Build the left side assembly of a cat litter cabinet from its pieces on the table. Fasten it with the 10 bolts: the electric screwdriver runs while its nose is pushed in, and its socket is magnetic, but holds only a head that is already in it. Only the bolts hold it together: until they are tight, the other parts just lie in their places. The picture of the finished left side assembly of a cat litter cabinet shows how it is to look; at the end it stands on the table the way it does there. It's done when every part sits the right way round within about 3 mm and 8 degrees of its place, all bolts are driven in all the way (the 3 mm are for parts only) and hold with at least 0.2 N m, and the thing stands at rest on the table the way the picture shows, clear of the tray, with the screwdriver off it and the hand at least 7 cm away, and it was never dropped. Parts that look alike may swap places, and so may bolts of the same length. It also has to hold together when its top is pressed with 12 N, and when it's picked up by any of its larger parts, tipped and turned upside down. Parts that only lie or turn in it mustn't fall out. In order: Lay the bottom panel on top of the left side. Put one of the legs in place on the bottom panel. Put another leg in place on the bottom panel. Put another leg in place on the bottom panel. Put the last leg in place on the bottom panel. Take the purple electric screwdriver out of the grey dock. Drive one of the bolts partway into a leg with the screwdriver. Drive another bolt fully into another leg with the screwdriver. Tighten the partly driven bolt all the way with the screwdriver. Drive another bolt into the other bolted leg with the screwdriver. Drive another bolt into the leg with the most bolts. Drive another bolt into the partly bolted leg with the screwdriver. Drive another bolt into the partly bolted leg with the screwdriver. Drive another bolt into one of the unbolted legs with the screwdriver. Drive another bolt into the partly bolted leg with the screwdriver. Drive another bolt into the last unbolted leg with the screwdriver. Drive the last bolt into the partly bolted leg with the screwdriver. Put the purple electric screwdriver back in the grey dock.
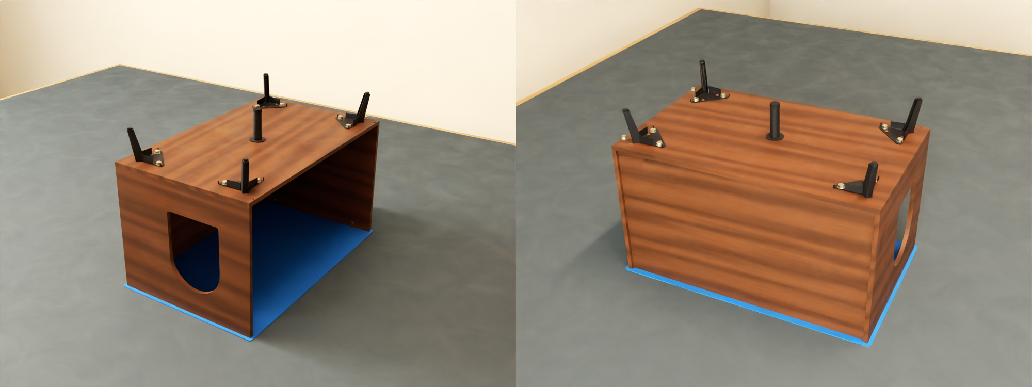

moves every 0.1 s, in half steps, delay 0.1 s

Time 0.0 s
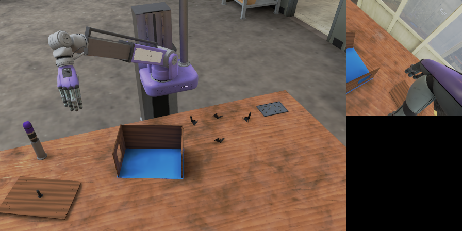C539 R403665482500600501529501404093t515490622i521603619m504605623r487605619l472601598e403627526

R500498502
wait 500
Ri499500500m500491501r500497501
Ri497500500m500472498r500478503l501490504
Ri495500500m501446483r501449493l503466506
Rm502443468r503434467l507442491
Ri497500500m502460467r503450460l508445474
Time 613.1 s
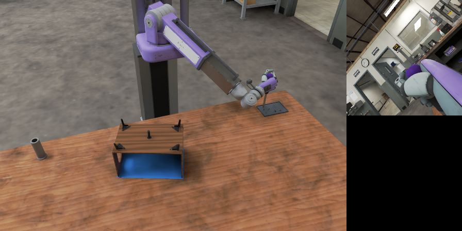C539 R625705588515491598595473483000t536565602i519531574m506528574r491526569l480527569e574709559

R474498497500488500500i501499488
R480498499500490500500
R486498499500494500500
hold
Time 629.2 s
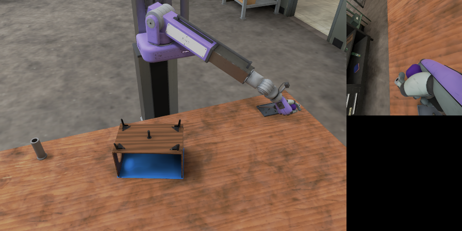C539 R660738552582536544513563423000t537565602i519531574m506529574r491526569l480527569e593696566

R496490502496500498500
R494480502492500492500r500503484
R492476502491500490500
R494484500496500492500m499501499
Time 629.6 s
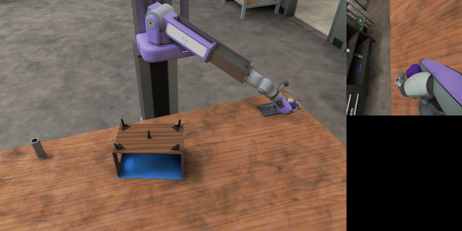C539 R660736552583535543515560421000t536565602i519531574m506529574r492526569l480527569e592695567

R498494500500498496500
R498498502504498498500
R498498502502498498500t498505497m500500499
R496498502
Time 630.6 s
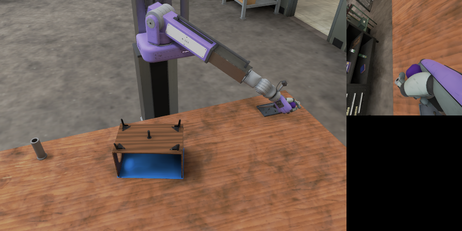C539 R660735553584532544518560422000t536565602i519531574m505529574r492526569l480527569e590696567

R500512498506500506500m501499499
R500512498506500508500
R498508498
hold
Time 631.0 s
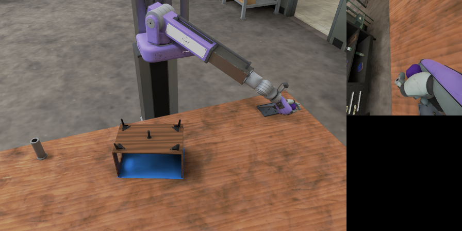C539 R660737552582533546516564425000t536565602i519531573m506529574r492526569l480527569e592696565

R496496502m500500499
hold
hold
hold
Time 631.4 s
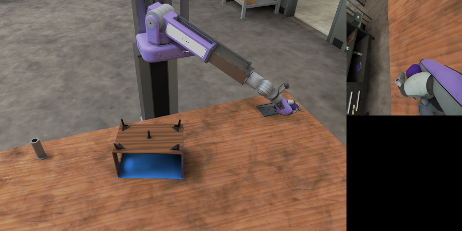C539 R660737552582533546515564425000t536565602i519531573m506529574r492526569l480527569e592696565

Rm499500499
hold
hold
hold
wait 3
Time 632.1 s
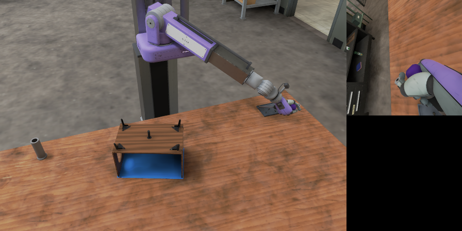C539 R660737552582533546515564425000t536565602i519531574m505529574r492526569l480527569e592696565

hold
Rm501500499
Rr499503484
Rt498504496
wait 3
Rt498504499i502499489
hold
Rr500503484
Rt498504498m499501498
hold
Ri501499489
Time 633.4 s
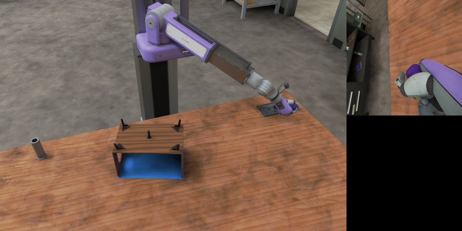C539 R660737552582534546515564425000t536565602i519531574m505529574r492526569l480527569e592696565

Rm500500499
hold
R496490502498500496500
R494478502493498490500
R494476504495496488500i500499489
R496482504501494490500
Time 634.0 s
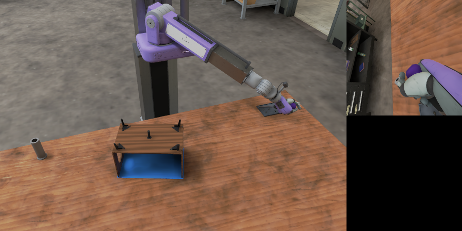C539 R660735552583531546519562424000t536565602i519531574m505529574r492526569l480527569e591696566

R498490502507494490500
R496492502507492490500
R494492504506494492500m500499499
hold
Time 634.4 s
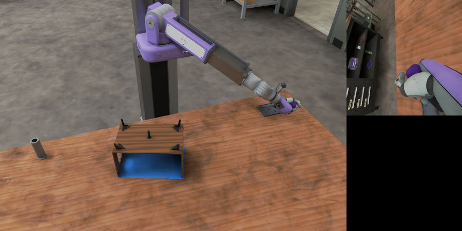C539 R659733553583522551527564428000t536565602i519531574m505529574r492526569l480527569e589697563

R496496504
hold
R496500502
R496502502500500502500
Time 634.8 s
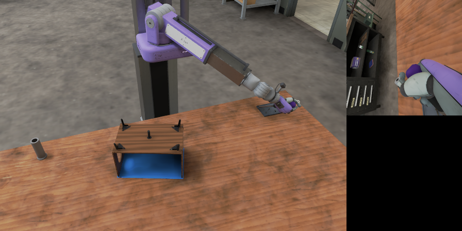C539 R659733554583522551528564428000t536565602i519531573m505529574r492526569l480527569e588697563

R498504502502500504500
R500508502502498506500m501500499
R498510500504500508500
R498510496506502508500t499504498
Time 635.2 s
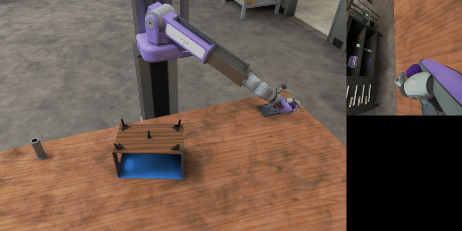C539 R660735554582523552525567430000t536565602i519531573m506529574r492526569l480527569e590698563

R498506496
R498502498502500504500i501499490
R496498502500500502500
Rm500500499
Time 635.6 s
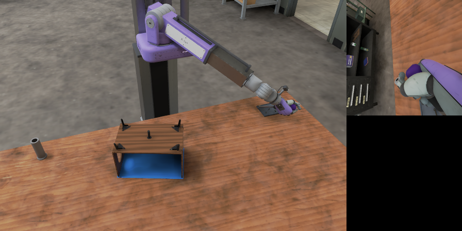C539 R660736553582524553523569432000t537565602i519531574m506529574r492526569l480527569e591698561

hold
Rm499501499
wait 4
Rt498505498l503500482
Rm500500498
hold
Rm500499498
Rt497505497
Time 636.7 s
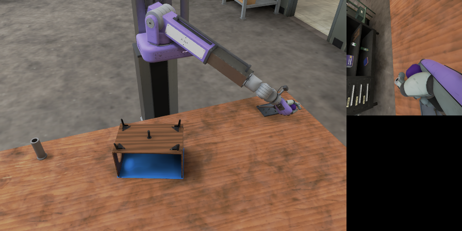C539 R660736553582524553524569432000t536565602i519531574m505529574r491526569l480527569e591698561

Rr499503484
hold
hold
hold
Rt498505497m501500499
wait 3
Rm500500499
hold
hold
Rt498505496
hold
Rm499500499
hold
R496494500t498504498r500503484
R498492500
R498490498
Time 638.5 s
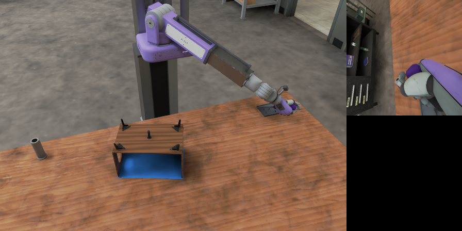C539 R660736553582524553524569432000t536566601i519531574m505529574r492526569l480527569e591698561

R500488498
R498478502496500496500
R494464506492500492500
R492458506489500491500t497504498i500499489m501500499
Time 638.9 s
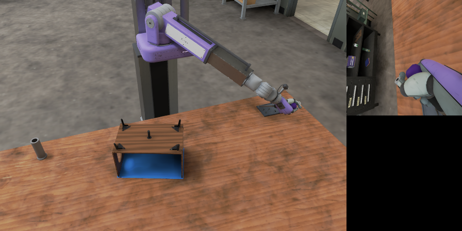C539 R660732553583523552526566430000t536566601i519531574m505529574r492526569l480527569e590696563

R492458506489500491500
R494472504492500492500t498504499
hold
hold
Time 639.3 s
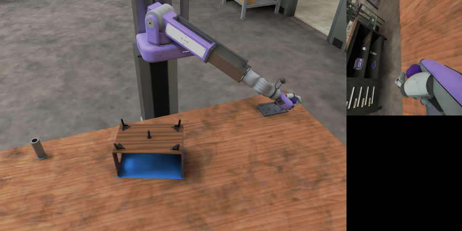C539 R659726554584521551529561426000t536565602i519531573m506529574r492526569l480527569e587693565

Rt498504498
Ri501499489
hold
R496498500500500502500
Rt498505497
hold
R498496502m500500499
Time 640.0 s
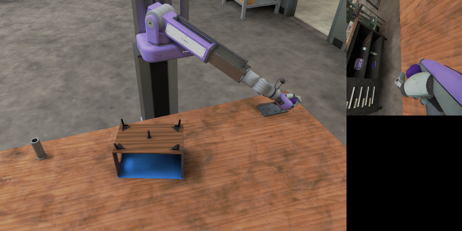C539 R659726554584521551529561426000t536565602i519531574m506529574r492526569l480527569e587693565

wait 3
Rm499500499
Rt498505496
hold
Ri502499489
Rl503500483
hold
Rt498504498m501499499
hold
hold
Rm500500499
Ri501499489
hold
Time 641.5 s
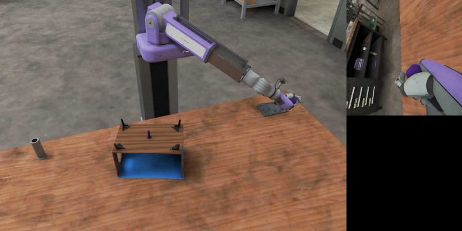C539 R659726554584521551529561426000t536566601i519531574m506528574r492526569l480527569e587693565

hold
hold
hold
Rt498503499
Ri500499489
hold
Rm500501499
hold
Rt498504498
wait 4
R498494500
R498484498m500500498
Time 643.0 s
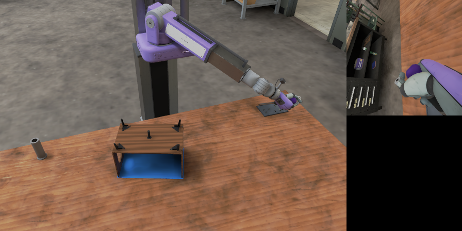C539 R659726554584521551529561426000t536565602i519531573m505529574r492526569l480527569e587693565

R496472494i501499489
R483462485498502500500
R469460478494506498500t498505497m500499499
R452460467490508497500
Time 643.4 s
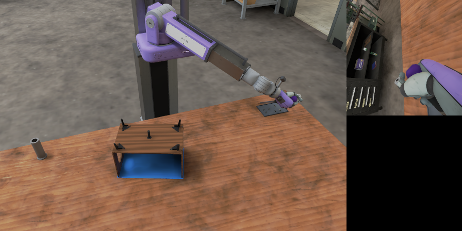C539 R657721552584521549529560425000t536565602i519531573m505529574r492526569l480527569e584688564

R440462457488508495500
R427460450486510495500
R421458448486512495500
R417456449484514495500
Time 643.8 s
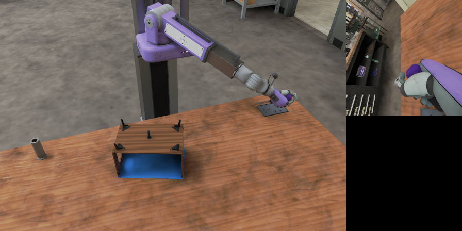C539 R645714542588522542526552418000t536565602i519531573m505529574r492526569l480527569e571683561

R413458449484514495500
R409458451484514497500
R407456449484514497500
R405458447484514495500
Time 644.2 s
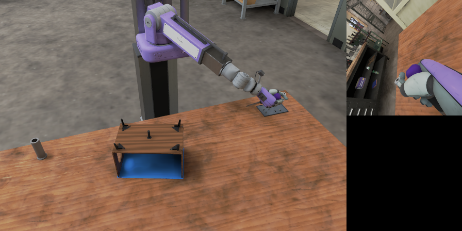C539 R627705531593523530519541411000t536565602i519531573m505529574r492526569l480527569e555678560

R407460447486514495500r500503483
R409460447486514495500
R413458449486514495500m500500498
R415458447486514493500
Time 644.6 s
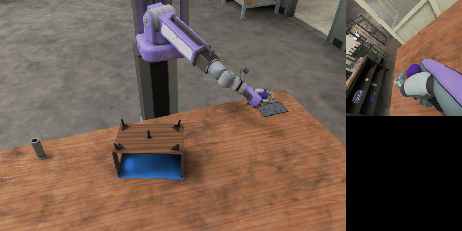C539 R608697519596521519512530405000t536565602i519531573m505529574r492526569l480527569e539674557

R417460443486514493500i502499490
R415460441484514493500
R413458445484514495500
R413458447486514495500
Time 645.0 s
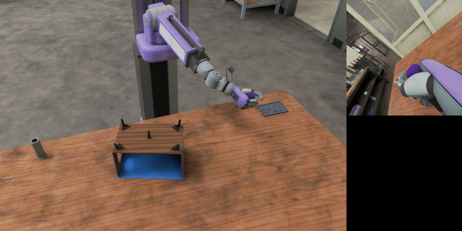C539 R591689507598518507504519402000t536565602i519531574m505529574r492526569l480527569e526671553

R413458449486516495500t499505497
R411460447486516495500m501501499
R409458449486516495500i501499490
R411456449486516495500
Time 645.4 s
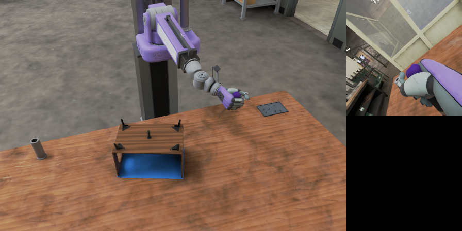C539 R576682497599515497495510401000t537565602i520531574m506529574r492526569l480527569e517669550

R415454451484516497500m500500499
R415458451484516495500r499503484
R413458449484516495500i500499489
R413458445486516493500
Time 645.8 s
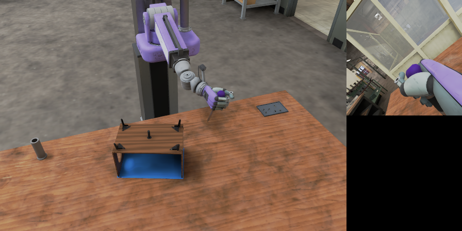C539 R555672484598509483484497401000t537565602i520531574m506529574r492526569l480527569e503666544

R415458445484516493500
R415460443484516493500t498505497m499500499
R417460445484514493500
R419460446484514493500
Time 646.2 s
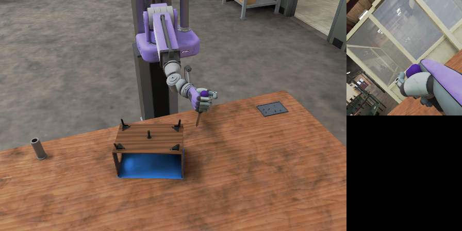C539 R538663472596502473473487405000t537565602i519531573m505529574r491526569l480527569e492665536

R419464450484514493500t497505498
R423468456484514493500
R432476462486512495500
R446488469488510495500m500499499
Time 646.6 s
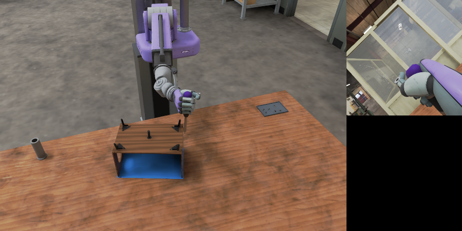C539 R521657462593494464464477410000t536565602i519531573m505529574r491526569l480527569e483665528

R459498476492510496500
R475510485496506498500r500503484
R487520491498504500500m501500499
R496522494
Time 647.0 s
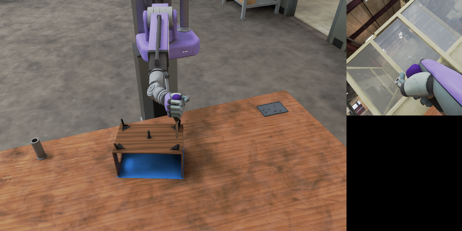C539 R514657457591490460459473413000t536565602i519531573m505528574r492526569l480527569e480669525

R500518496500502500500
R502510500i501499490
hold
hold
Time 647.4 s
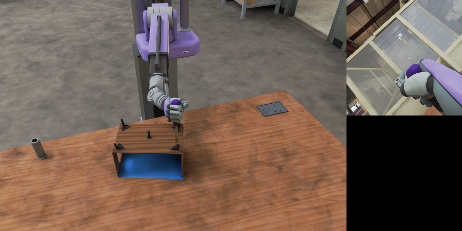C539 R514661456591489459458473413000t536565602i519531574m506529574r492526569l480527569e480672524

Rt498505496
hold
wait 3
Rt498504498
Rm499500499
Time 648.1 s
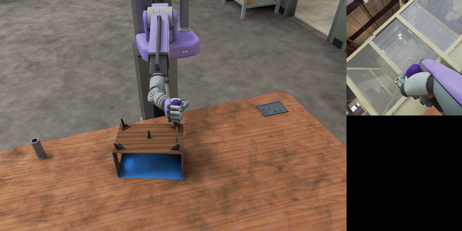C539 R514661456591489459458473413000t536566601i519531574m506529574r492526569l480527569e480672524

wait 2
Rm500501499
Rr500503484
hold
Rt498503498
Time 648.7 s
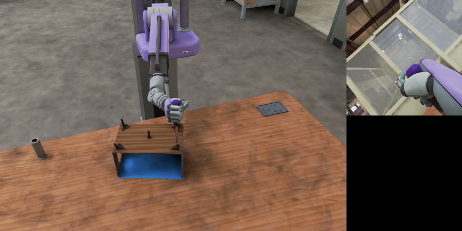C539 R514661456591489459458473413000t536565601i519531574m505529574r492526569l480527569e480672524

hold
Rt498503499
hold
Rm501500498
hold
Rt498504498
hold
Rm500499499
hold
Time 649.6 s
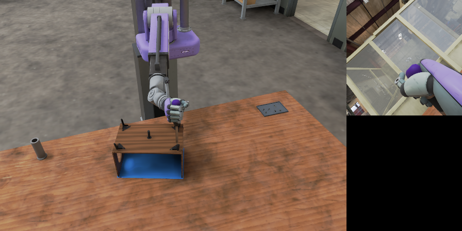C539 R514661456591489459458473413000t536565602i519531574m506529574r492526569l480527569e480672524

hold
R498500500
R498502500
R498504502t498505497
R500504502
R500504502
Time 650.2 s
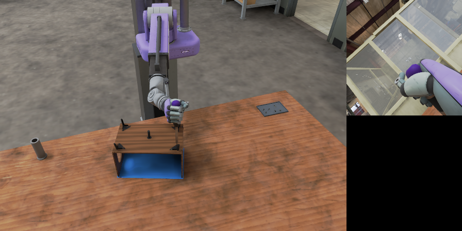C539 R514662456591489459458473413000t536565602i519531574m506529574r492526569l480527569e480673524

hold
hold
R498498502
Rm499500498
hold
R500498502
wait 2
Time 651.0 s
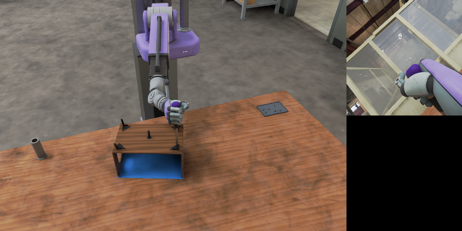C539 R514663456591489459458473413000t536565602i519531574m505529574r492526569l480527569e480674524

R498498502i502499490m500501499
hold
R498500502
Rm501500499
R500500502
R500500502
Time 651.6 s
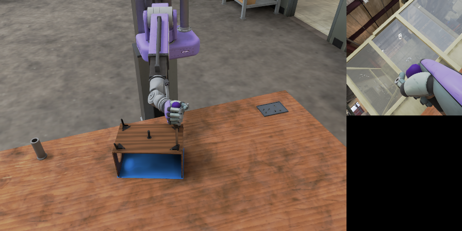C539 R514664456591489459458473413000t536565602i519531574m506529574r492526569l480527569e480674524

R500502502i501499489
hold
R500500502
R498500502
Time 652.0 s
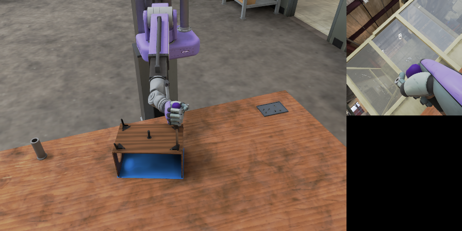C539 R514664456591489459458473413000t536565602i519531573m506529574r492526569l480527569e480675524

hold
hold
R500498502i500499489m500499499
hold
hold
hold
R498498502
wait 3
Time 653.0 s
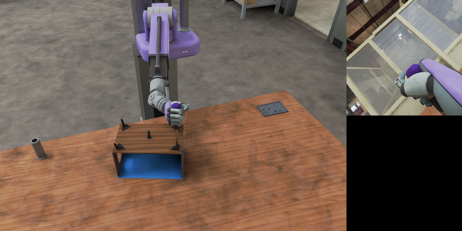C539 R514665456591489459458473413000t536565602i519531574m506529574r492526569l480527569e480675524

hold
Ri501499490
Rm499500498
hold
hold
hold
hold
hold
Rm501501499
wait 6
Rm500500499
hold
hold
hold
Rm500499498
hold
hold
hold
Rm500500499
hold
hold
R500498502
hold
R500498504t499505497
hold
hold
R500498502
R498498502
R498498500
R496498500t498505497
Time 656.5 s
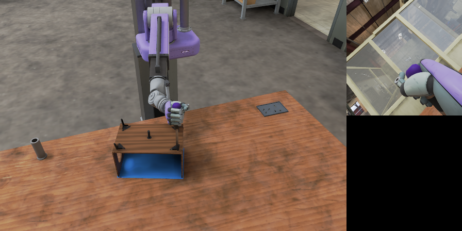C539 R514665456591490459458473413000t537565602i519531574m506529574r492526569l480527569e480675524

hold
hold
Rr499503484
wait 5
Rt497505498r500503484
hold
Rm500501499
hold
hold
hold
hold
Rm500500499
hold
hold
Rt498505496
Rm500499499
hold
hold
Rt498504498
hold
hold
hold
hold
R500498500
hold
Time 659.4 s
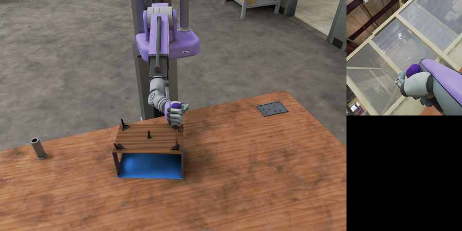C539 R514665456591489459458473413000t536566601i519531574m506529574r492526569l480527569e480675524

hold
R500498500
R502498500t498503498m500500498
R502498500
R500498500
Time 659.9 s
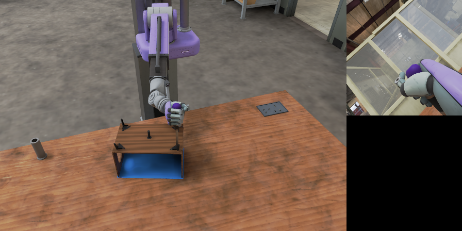C539 R514665455591490459458474413000t536565601i519531574m505529574r492526569l480527569e480675524

Rt498504499
R498498502
R496498504
Rm500501499
R496498502
hold
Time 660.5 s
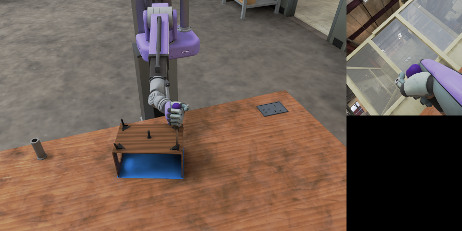C539 R514665456591489459458473413000t536565603i519531574m505529574r492526569l480527569e480675524

R498498502
Rt498505497
Rm500500499
R498498502
hold
hold
hold
Rt498505496m500499499
hold
hold
Rm500500498
hold
Rt498504498
hold
hold
hold
Rm500500499
hold
Rt498504498
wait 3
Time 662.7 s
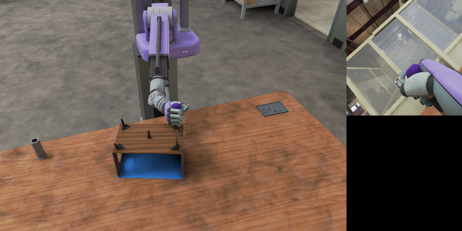C539 R514665456591489459458473413000t536566601i519531574m505529574r492526569l480527569e480675524

hold
Rt498504499
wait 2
R498498504498500500500
R496500504498500498500
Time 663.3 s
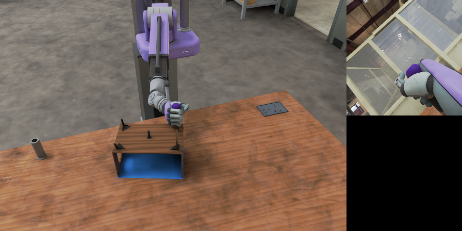C539 R514665456590489459457473414000t536565603i519531574m505529574r492526569l480527569e480675524

R498504504
R500506502t497505497
R500508500500500498500
R498508498
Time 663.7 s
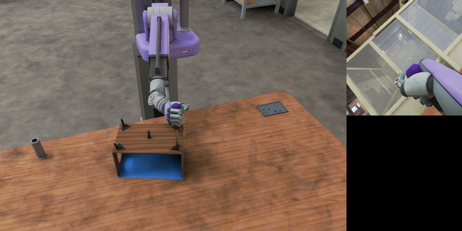C539 R514666456590488459457473414000t536565603i519531574m505529574r492526569l480527569e480676524

Rt498505496
hold
hold
R498504500
